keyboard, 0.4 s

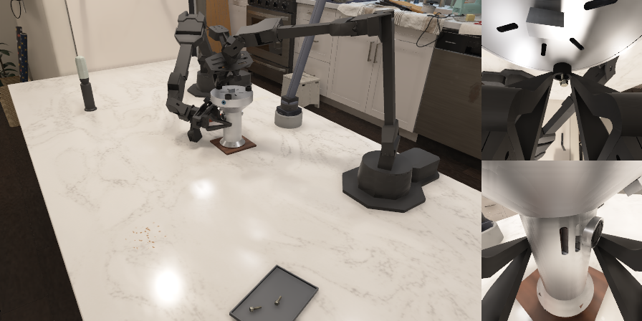R -30 481 1097, 94 13 -31, -31 1 -95, 61. L -68 366 1132, -37 78 50, -80 0 -60, 19. Camera 565, 0 49 87, 100 0 0

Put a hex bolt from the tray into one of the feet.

R> x4 L> s3 k1 x4
